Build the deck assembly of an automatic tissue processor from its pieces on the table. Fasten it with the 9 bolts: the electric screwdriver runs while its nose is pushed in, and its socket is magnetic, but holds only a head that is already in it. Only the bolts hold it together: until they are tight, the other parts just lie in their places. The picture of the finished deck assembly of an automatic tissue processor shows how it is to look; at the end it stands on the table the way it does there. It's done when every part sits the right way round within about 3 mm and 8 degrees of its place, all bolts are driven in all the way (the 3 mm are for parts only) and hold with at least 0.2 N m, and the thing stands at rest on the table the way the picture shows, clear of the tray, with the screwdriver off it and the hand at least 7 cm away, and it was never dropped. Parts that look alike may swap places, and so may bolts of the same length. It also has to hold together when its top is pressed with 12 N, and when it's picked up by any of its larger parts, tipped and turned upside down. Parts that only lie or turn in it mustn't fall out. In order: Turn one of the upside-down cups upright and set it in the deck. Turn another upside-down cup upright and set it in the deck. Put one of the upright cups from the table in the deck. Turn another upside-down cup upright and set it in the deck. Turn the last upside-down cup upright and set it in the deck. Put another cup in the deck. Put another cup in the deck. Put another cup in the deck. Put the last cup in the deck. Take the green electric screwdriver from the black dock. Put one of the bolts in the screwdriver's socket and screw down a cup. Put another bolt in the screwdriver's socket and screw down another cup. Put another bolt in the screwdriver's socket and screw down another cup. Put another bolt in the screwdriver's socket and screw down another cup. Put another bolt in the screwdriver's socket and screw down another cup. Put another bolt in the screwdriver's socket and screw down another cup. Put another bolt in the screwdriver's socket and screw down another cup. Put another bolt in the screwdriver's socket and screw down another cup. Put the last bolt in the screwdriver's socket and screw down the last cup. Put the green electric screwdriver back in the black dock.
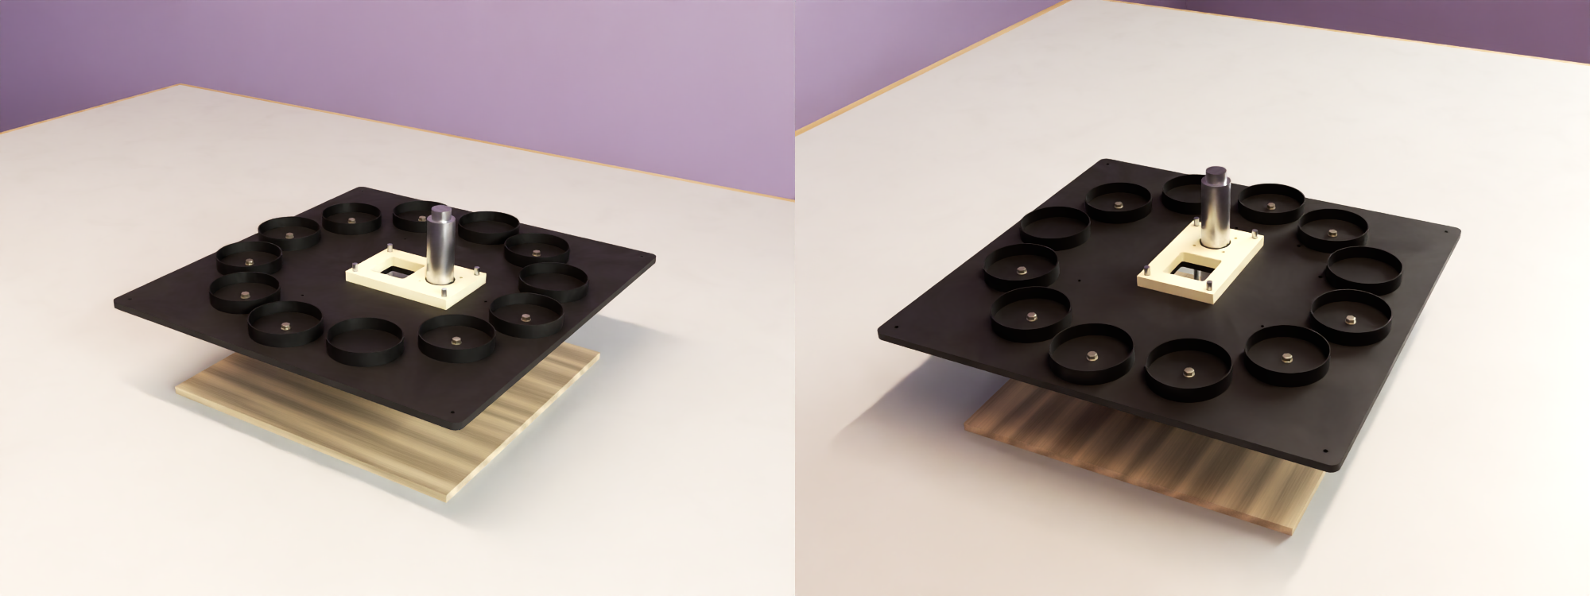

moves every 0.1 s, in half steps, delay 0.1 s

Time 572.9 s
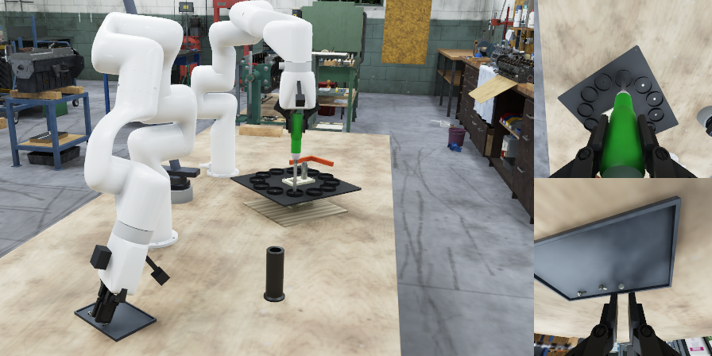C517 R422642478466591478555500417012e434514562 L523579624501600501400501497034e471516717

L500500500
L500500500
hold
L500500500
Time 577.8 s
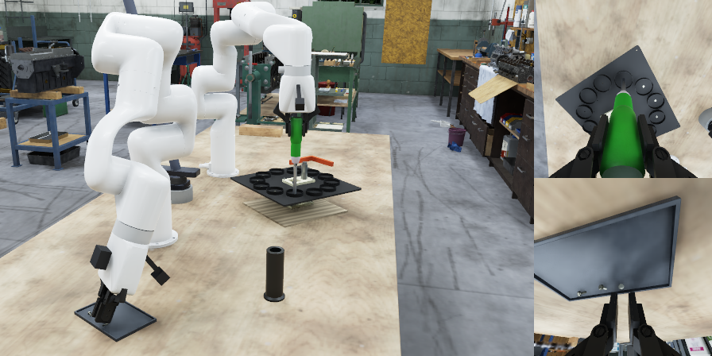C517 R422642478466591477555500417012e434514562 L522581624502600500400502497034e472516718

R497508497500496500500
R497510499500496500500 L498508501
R500512500
R498510501 L498510501
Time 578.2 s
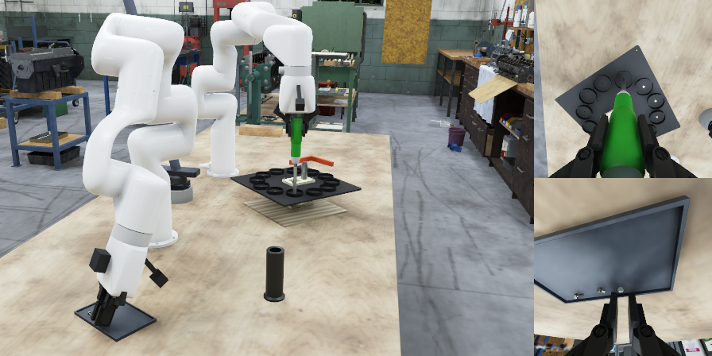C517 R421644477467591476558500418012e435515560 L523581624502600500400502497034e472516718

R498508501
R500508500
R500500500
hold
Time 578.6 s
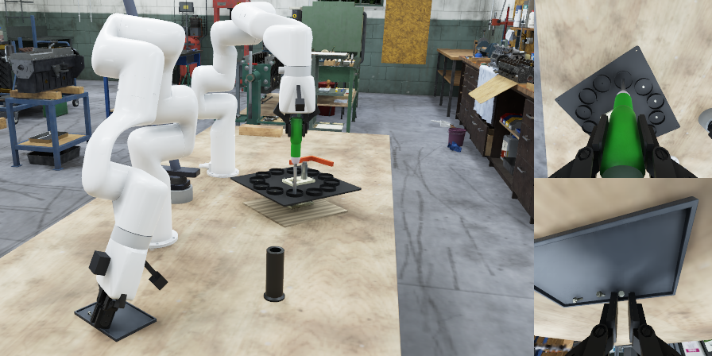C517 R421645478467591477558500418012e436515559 L522581624501600500400501497034e472516718

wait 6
L501510502
hold
hold
hold
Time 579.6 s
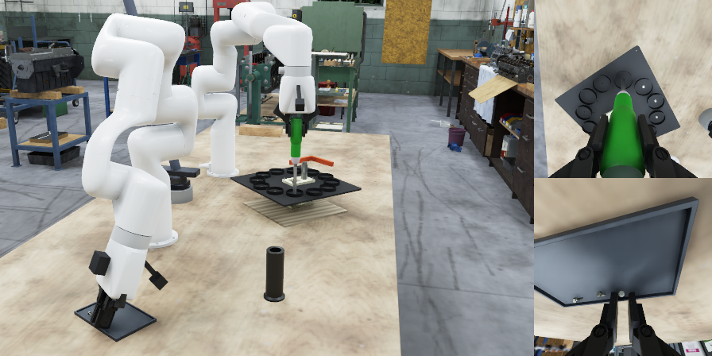C517 R421645478467591476558500418012e436515559 L523582624501600500400501497034e472516718

hold
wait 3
R500500500500500500488
L500504500
R500502500 L499496498
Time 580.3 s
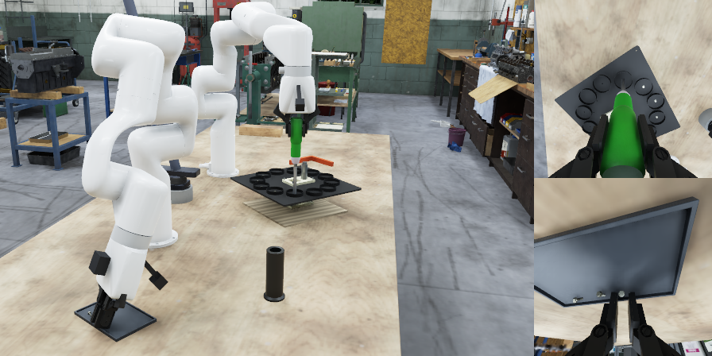C517 R421645478467591476558500418012e436515559 L523581624501600500400501497034e472516718

L501484497
R502498499 L501472497
L502458499
L500448500
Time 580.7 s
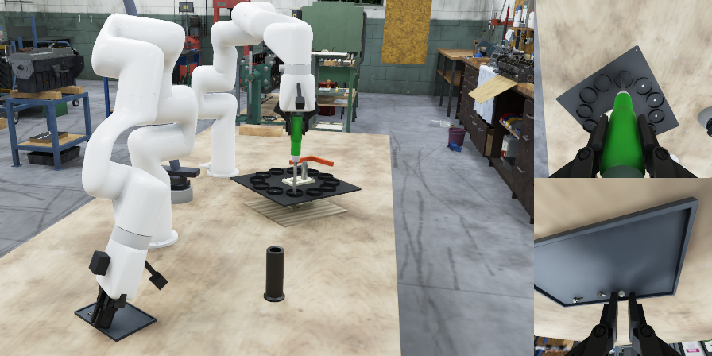C517 R421645478467591477558500418012e436515559 L523578624501600500400501497034e472516718

R498504501 L498468501
L499480498
R498504501 L502486499
hold
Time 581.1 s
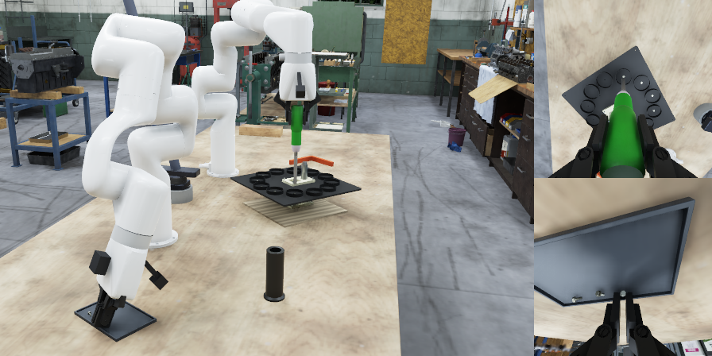C517 R421645477467591476558500418006e436515559 L523572624501600501400501497034e472517717

hold
hold
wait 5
R503502503
R509498510
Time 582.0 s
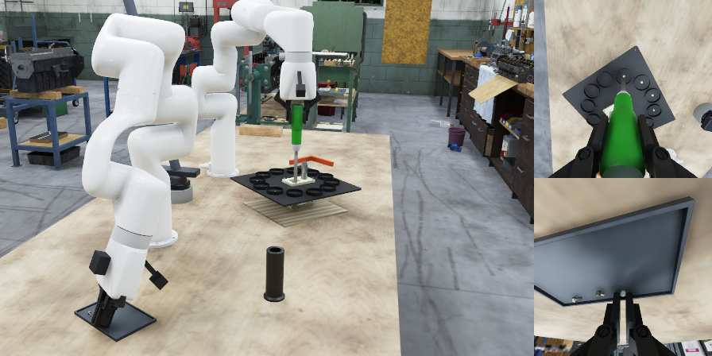C517 R421645477467591476558500418006e436515559 L523572624501600501400501497034e472517717

R514498512
R511502509
R506506505
hold
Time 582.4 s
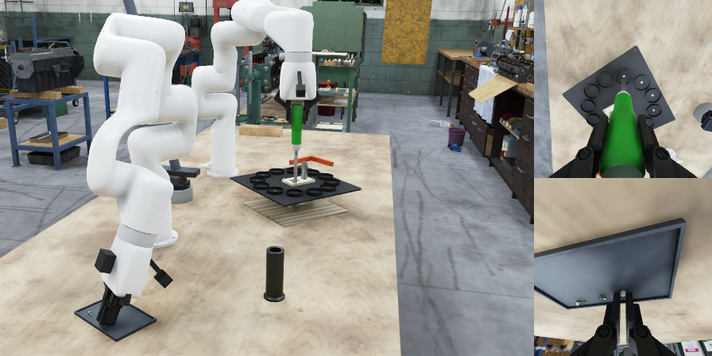C517 R423645479467591476558500418006e436515560 L523572624501600501400501497034e472517717

hold
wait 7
R501504502500500500514
R501504502500500500506
hold
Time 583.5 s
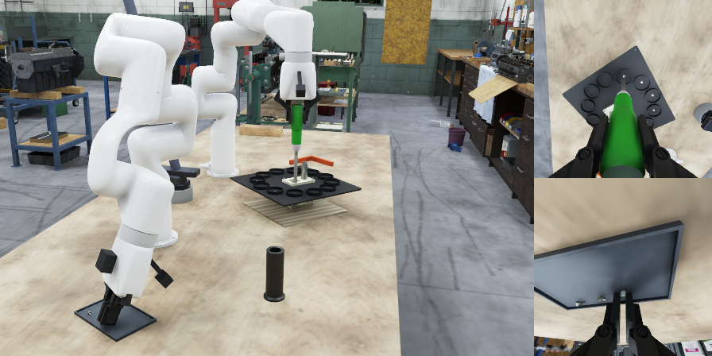C517 R424645479467591476558500418010e436515560 L523572624501600501400501497034e472517717

hold
hold
hold
hold
